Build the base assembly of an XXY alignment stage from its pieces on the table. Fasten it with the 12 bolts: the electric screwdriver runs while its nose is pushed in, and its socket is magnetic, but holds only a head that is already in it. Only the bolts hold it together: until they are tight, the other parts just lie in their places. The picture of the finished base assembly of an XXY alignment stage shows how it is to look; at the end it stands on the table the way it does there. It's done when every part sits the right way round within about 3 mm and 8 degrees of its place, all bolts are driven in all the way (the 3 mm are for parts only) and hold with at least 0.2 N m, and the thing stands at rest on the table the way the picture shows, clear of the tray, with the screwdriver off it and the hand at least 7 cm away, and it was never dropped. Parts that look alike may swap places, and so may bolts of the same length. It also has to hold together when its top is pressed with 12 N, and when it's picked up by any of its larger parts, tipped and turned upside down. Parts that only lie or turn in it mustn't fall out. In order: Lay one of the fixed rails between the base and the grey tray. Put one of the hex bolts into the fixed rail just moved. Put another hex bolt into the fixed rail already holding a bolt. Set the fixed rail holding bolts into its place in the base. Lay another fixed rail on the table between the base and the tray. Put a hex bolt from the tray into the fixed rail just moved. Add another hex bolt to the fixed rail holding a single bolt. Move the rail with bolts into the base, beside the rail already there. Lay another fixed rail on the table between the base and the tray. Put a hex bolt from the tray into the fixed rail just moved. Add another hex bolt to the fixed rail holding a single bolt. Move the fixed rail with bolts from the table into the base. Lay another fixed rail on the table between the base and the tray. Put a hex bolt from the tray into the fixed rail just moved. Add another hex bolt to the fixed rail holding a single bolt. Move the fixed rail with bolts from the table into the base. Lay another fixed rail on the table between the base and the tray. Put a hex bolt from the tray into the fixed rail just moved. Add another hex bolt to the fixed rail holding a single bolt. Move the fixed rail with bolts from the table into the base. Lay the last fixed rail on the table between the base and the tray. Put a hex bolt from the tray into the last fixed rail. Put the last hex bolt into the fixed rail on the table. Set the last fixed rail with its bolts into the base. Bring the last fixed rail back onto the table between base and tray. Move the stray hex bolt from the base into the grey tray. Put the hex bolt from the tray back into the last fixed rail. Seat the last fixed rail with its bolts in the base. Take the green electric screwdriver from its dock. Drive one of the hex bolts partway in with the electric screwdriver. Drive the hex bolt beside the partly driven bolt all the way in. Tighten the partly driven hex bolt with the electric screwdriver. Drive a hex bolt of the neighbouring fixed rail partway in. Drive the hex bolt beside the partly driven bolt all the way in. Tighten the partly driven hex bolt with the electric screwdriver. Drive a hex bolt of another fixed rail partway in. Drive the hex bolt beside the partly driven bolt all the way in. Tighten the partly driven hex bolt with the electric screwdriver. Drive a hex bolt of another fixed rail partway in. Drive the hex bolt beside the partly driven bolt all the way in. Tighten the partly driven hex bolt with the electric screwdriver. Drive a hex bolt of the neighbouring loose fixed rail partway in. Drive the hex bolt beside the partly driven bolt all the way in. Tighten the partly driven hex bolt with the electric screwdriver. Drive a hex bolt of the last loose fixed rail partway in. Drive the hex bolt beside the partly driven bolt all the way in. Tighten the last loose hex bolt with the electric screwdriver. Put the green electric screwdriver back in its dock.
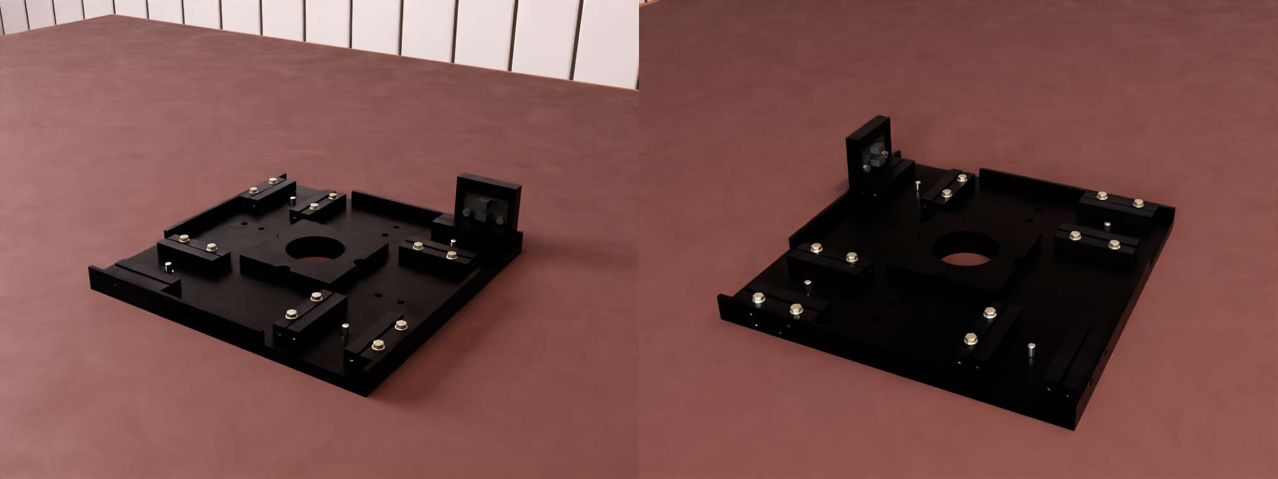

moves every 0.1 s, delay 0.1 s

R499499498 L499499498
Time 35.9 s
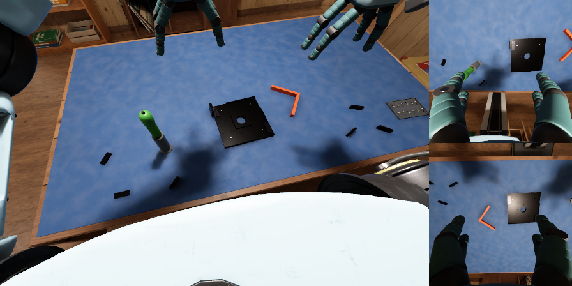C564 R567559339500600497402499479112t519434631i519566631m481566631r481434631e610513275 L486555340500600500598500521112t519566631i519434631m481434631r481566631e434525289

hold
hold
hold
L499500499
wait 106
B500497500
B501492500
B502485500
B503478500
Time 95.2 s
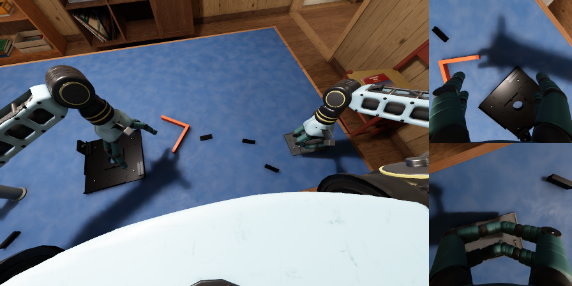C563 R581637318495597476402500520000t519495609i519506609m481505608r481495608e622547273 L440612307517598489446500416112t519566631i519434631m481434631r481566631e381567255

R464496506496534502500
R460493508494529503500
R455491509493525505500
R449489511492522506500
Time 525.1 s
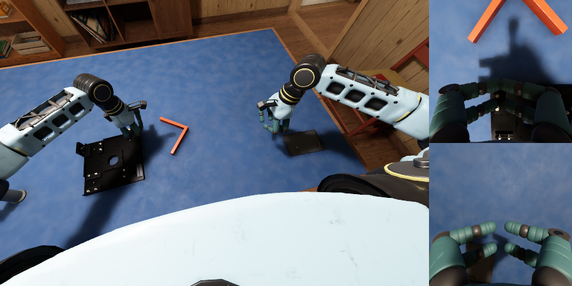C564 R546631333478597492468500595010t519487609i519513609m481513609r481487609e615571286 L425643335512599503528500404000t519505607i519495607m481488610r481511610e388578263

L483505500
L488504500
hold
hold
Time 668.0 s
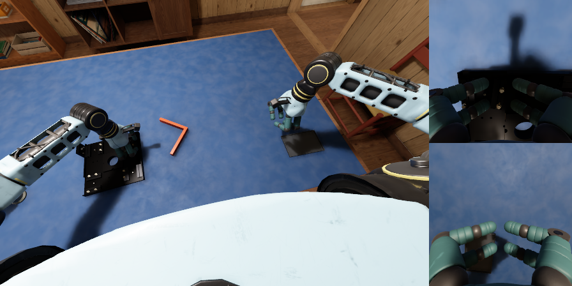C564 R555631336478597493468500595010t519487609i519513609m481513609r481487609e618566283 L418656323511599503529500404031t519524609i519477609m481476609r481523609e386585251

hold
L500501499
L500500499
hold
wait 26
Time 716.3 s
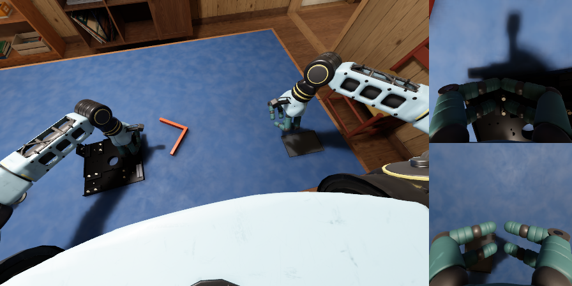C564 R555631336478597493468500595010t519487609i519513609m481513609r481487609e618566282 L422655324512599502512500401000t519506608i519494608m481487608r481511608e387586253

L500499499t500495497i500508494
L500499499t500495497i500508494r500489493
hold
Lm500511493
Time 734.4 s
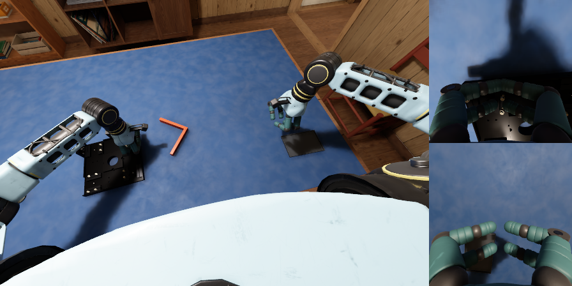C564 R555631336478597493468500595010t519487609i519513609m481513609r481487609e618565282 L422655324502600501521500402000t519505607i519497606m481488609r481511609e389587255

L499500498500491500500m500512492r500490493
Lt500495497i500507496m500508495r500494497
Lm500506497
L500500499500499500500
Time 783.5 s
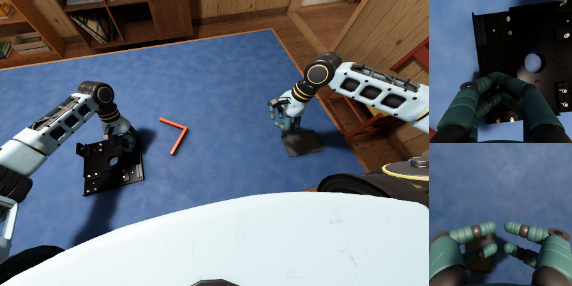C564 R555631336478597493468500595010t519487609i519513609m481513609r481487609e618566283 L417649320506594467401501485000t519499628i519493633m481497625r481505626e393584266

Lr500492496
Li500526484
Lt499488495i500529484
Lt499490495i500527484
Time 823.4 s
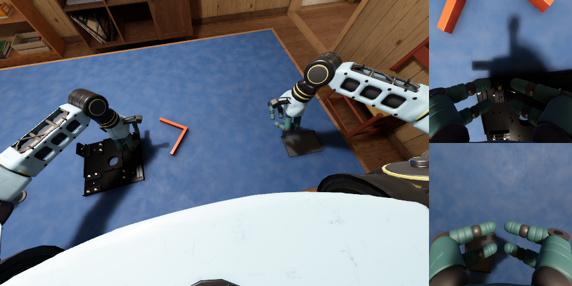C564 R555631336478597493468500595010t519487609i519513609m481513609r481487609e618566282 L423647326512599502518500402026t519521609i519479609m481479609r481521609e388586254

L499517502500494500500
L499516502
L500513501
L500511500
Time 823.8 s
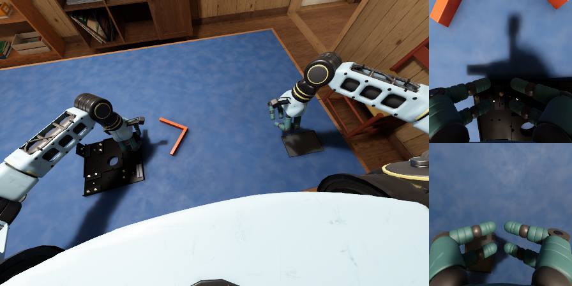C564 R555631336478597493468500595010t519487609i519513609m481513609r481487609e618566282 L423653327511599502524500403026t519521609i519479609m481479609r481521609e390588254

L500508499
L500506499
hold
L500502499
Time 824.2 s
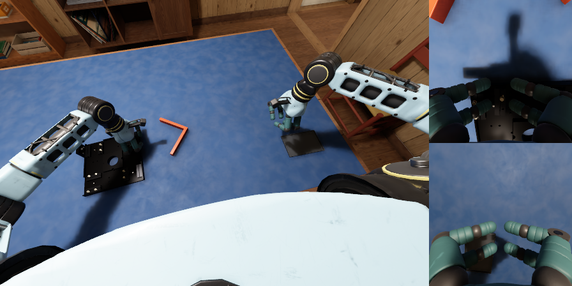C564 R555631336478597493468500595010t519487609i519513609m481513609r481487609e618566282 L423655327511599503524500403026t519521609i519479609m481479609r481521609e390589254

hold
hold
hold
hold
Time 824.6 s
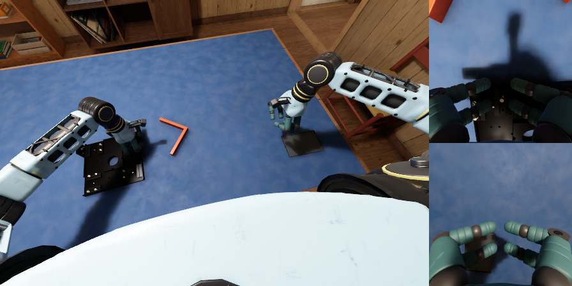C564 R555631336478597493468500595010t519487609i519513609m481513609r481487609e618566283 L423656327511599503524500403026t519521609i519479609m481479609r481521609e390589254

hold
hold
hold
hold
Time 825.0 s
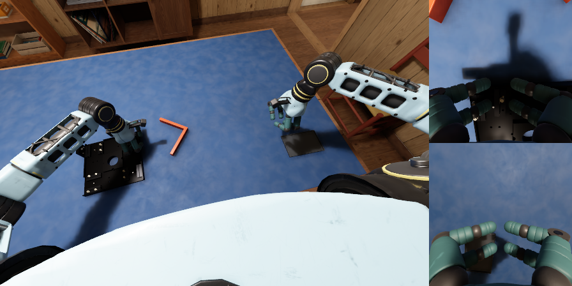C564 R555631336478597493468500595010t519487609i519513609m481513609r481487609e618566282 L423656327511599503524500403026t519521609i519479609m481479609r481521609e390589254

Lt500495500i500505500m500505501r500495500
hold
Lt500495500i500505500m500505500r500495500
Lt500499499i500502499m500502499r500498499
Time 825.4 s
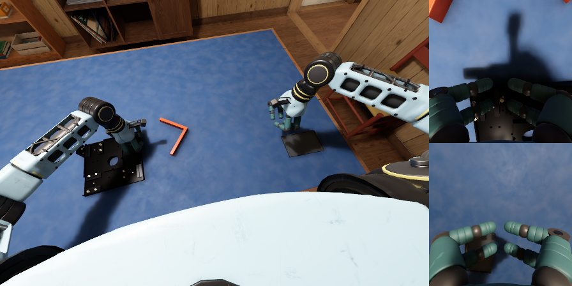C564 R555631336478597493468500595010t519487609i519513609m481513609r481487609e618566282 L423656327511599503524500403017t519516609i519483609m481484609r481516609e390589254

Lt500496498i500506497m500506497r500494497
Lt500494496i500509494m500509494r500491494
Li500509495r500491495
Lt500502501i500498502m500497502r500503502
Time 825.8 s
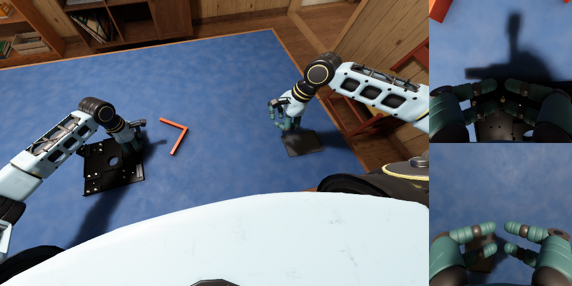C564 R555631336478597493468500595010t519487609i519513609m481513609r481487609e618566282 L423656327511599503524500403004t519511606i519491605m481488607r481512607e390589254

Lt500504503m500497503r500503503
Lr500504503
Lm500497502
Lm500499500
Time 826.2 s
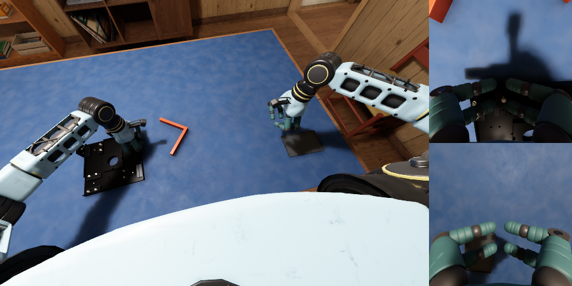C564 R555631336478597493468500595010t519487609i519513609m481513609r481487609e618566283 L423656327511599503524500403012t519515609i519486608m481485609r481515609e390589254

Li500499501r500499500
Lm500501500r500499500
hold
hold
hold
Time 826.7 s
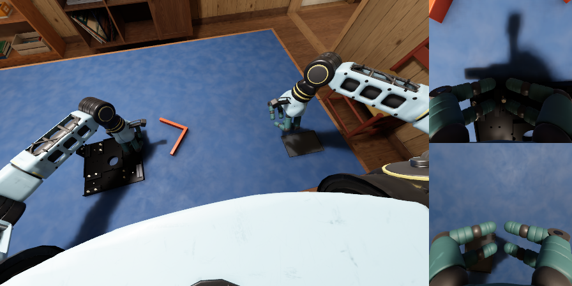C564 R555631336478597493468500595010t519487609i519513609m481513609r481487609e618566282 L423656327511599503524500403013t519515609i519486609m481486609r481514609e390589254

hold
hold
hold
hold
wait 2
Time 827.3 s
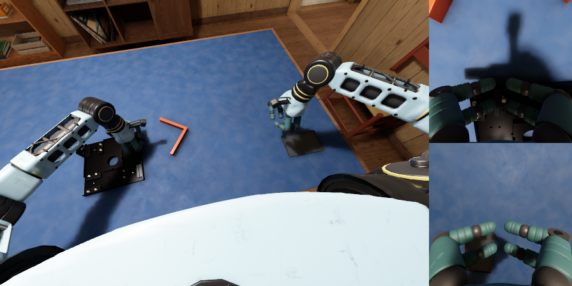C564 R555631336478597493468500595010t519487609i519513609m481513609r481487609e618566282 L423656327511599503524500403013t519515609i519486609m481486609r481514609e390589254

hold
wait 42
Li500501499m500501499
Lt500498499i500504498m500504498r500496498
Lt500495497i500508495m500508495r500492495
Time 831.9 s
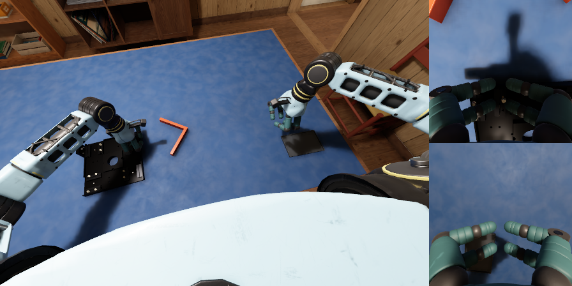C564 R555631336478597493468500595010t519487609i519513609m481513609r481487609e618566282 L423656327511599503524500403013t519515609i519486609m481486609r481514609e390589254

Lt500492495i500511492m500512492r500488491
Li500509494r500490493
Lt500496498i500505497
Lt500503504i500493506m500500501r500500501
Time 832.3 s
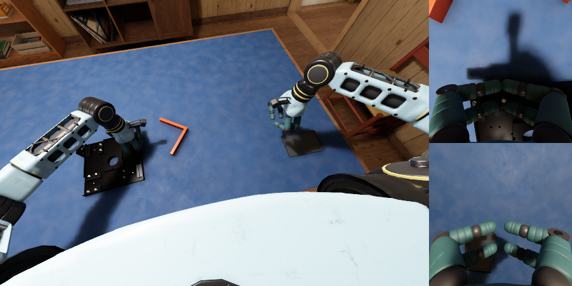C564 R555631336478597493468500595010t519487609i519513609m481513609r481487609e618566282 L423655327511599503524500403000t519508604i519496603m481488608r481512608e390589254

Lm500500502r500500502
Lt500504504
hold
Li500499501
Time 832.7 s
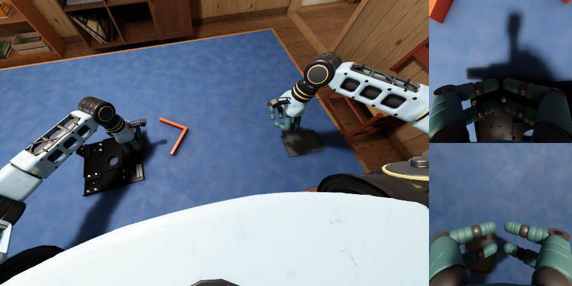C564 R555631336478597493468500595010t519487609i519513609m481513609r481487609e618566283 L423655327511599503524500403006t519511609i519489608m481488609r481512609e390589255

hold
hold
hold
hold
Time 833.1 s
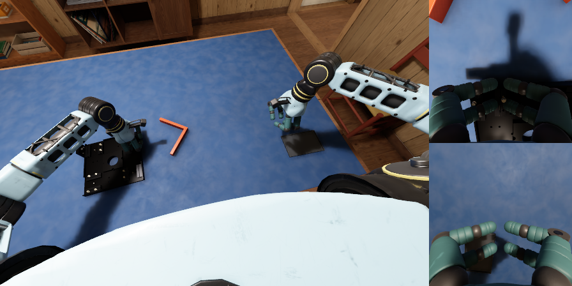C564 R555631336478597493468500595010t519487609i519513609m481513609r481487609e618566283 L423656327511599503524500403007t519512609i519489609m481488610r481512610e390589254

hold
Lm500500499r500500499
hold
Lt500498500i500502500r500497499
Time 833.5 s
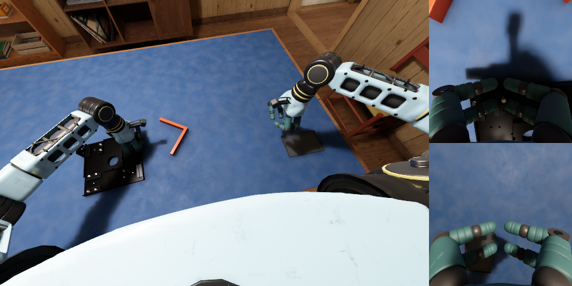C564 R555631336478597493468500595010t519487609i519513609m481513609r481487609e618566283 L423656327511599503524500403007t519512609i519489609m481488609r481512609e390589254

Lt500495500i500505500r500495500
Lt500495500r500500501
Lt500495500i500505500r500501500
Lt500500499i500500499r500498498
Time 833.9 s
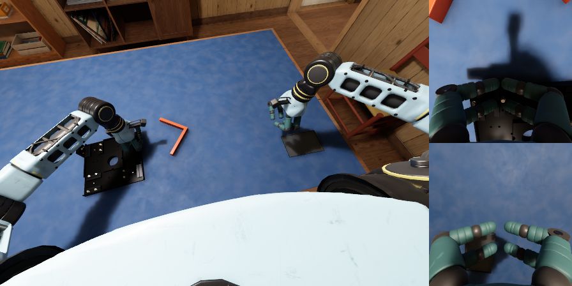C564 R555631336478597493468500595010t519487609i519513609m481513609r481487609e618566283 L423655327511599503524500403000t519507609i519492609m481487609r481511610e390589255

Lt500498498i500503498m500505498r500493497
Lt500498498i500504497m500506497r500492496
Lt500497498i500505497m500507496r500492496
Lm500508496r500492495
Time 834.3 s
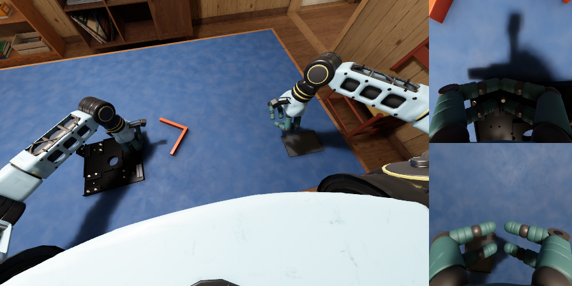C564 R555631336478597493468500595010t519487609i519513609m481513609r481487609e618566283 L423655327511599503524500403000t519505608i519495608m481488609r481511610e390589254

Lt500497498i500504497m500508495r500491494
Li500504497m500509495
Lt500497498r500490494
Lt500497498i500505497m500510494
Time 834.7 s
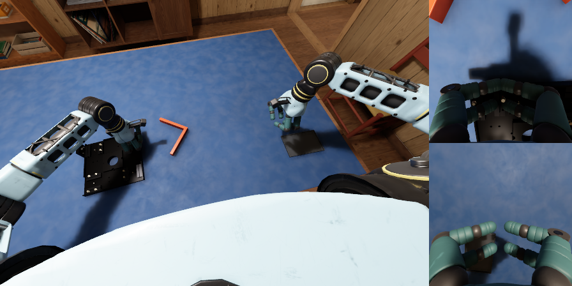C564 R555631336478597493468500595010t519487609i519513609m481513609r481487609e618566283 L423655327511599503524500403000t519505608i519496607m481488609r481510609e390589255

Lt500496497i500506496r500489493
Li500506495m500511493
Lt500495496i500507495r500491494
Lt500494496i500508495m500506497r500494497
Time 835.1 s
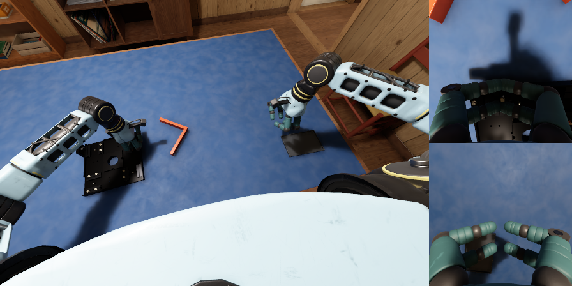C564 R555631337478597493468500595010t519487609i519513609m481513609r481487609e618566283 L423655328511599503524500403000t519504608i519496607m481495605r481503605e390589255

Li500508494m500506497r500493496
Lt500494496i500508494
Lt500494496i500509494
Lm500507496r500493495
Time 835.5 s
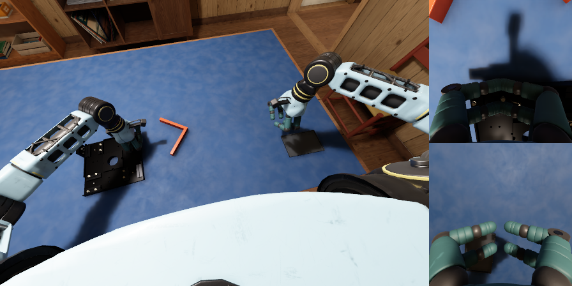C564 R555631336478597493468500595010t519487609i519513609m481513609r481487609e618566283 L423655327511599503524500403000t519504608i519497607m481495605r481503606e390589255

hold
Lt500493495i500509493
Lt500493495
hold
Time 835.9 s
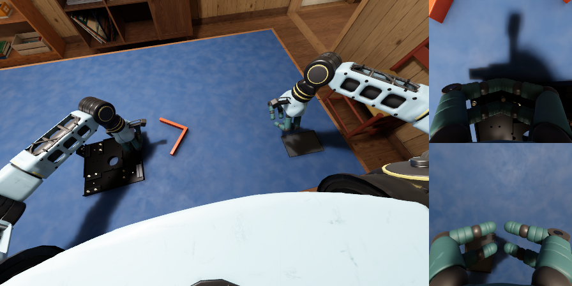C564 R555631336478597493468500595010t519487609i519513609m481513609r481487609e618566283 L423655327511599503524500403000t519504608i519497607m481495605r481503606e390589254

Lr500492495
hold
hold
hold
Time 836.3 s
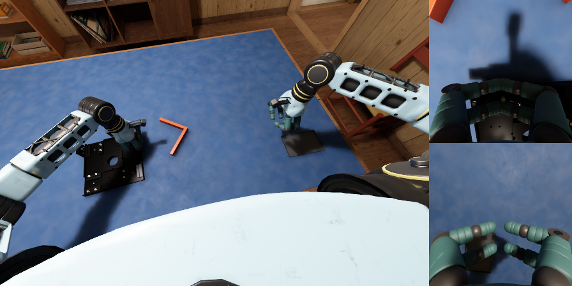C564 R555631336478597493468500595010t519487609i519513609m481513609r481487609e618566283 L423655327511599503524500403000t519504608i519497607m481495605r481503606e390589255

Lr500492494
Li500510493
hold
hold
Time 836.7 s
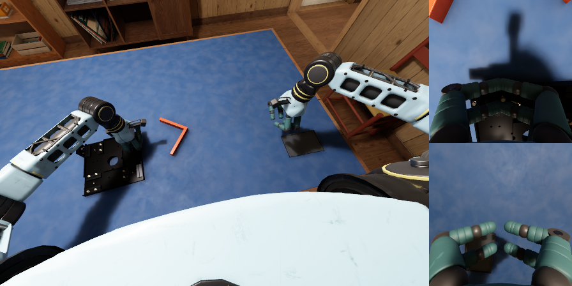C564 R555631336478597493468500595010t519487609i519513609m481513609r481487609e618566283 L423655327511599503524500403000t519504608i519497607m481495606r481502606e390589255

Lt500493495
hold
hold
hold
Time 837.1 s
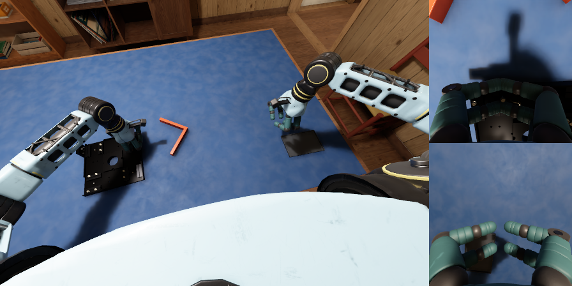C564 R555631336478597493468500595010t519487609i519513609m481513609r481487609e618566283 L423655327511599503524500403000t519504608i519497608m481495605r481502606e390589255

Li500510492
hold
Lr500493495
Lm500507496
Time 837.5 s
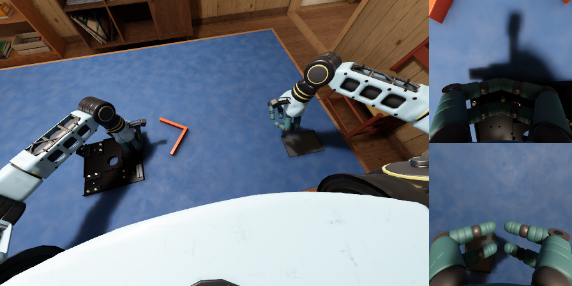C564 R555631336478597493468500595010t519487609i519513609m481513609r481487609e618566283 L423655327511599503524500403000t519504609i519497608m481495606r481503606e390589255

Lr500492494
hold
Lr500493495
Li500510493
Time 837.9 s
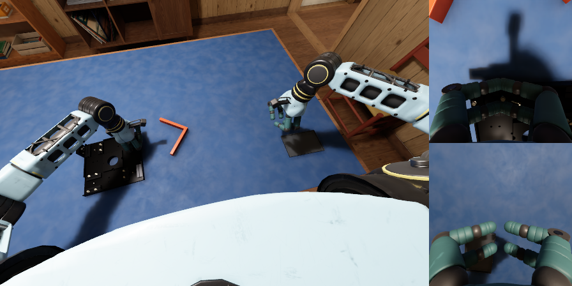C564 R555631336478597493468500595010t519487609i519513609m481513609r481487609e618566283 L423655327511599503524500403000t519504609i519497608m481495606r481502606e390589255

hold
hold
hold
Lt500494495i500509493
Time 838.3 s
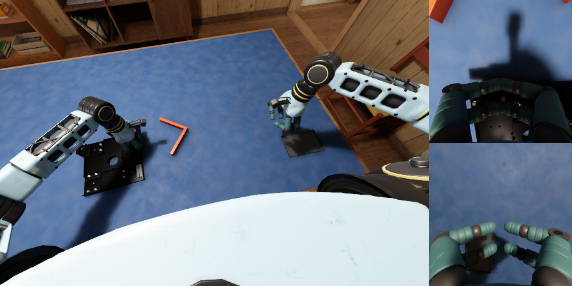C564 R555631336478597493468500595010t519487609i519513609m481513609r481487609e618566283 L423655327511599503524500403000t519504609i519497608m481495606r481503607e390589255

hold
Lt500493494i500510492r500492494
hold
hold
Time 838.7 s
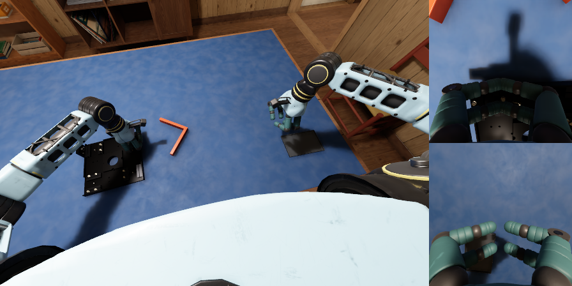C564 R555631336478597493468500595010t519487609i519513609m481513609r481487609e618566283 L423655327511599503524500403000t519504609i519497608m481495606r481503606e390589255

hold
hold
Li500510492m500508495
hold
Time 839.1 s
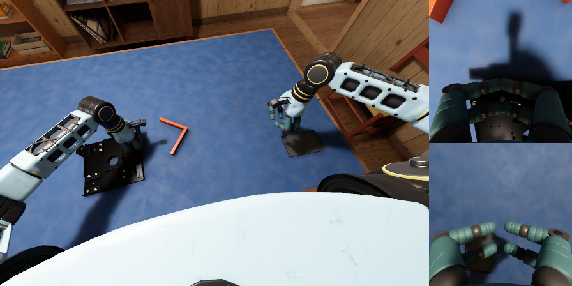C564 R555631336478597493468500595010t519487609i519513609m481513609r481487609e618566283 L423655327511599503524500403000t519504609i519497608m481495606r481503606e390589255

hold
hold
hold
hold
